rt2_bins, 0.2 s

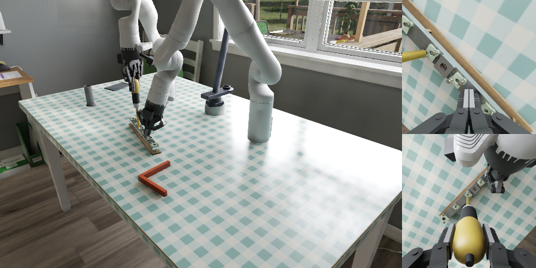R 416 -29 985, 1 1 -100, 85 53 1, 36. L 427 63 816, 18 -30 -94, -46 82 -35, 0. Camera 981 1032 1339, -59 -68 -44, -76 65 -1

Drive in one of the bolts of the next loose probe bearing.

0 128 128 127 128 128 128 176 128 128 128 128 128 128 255
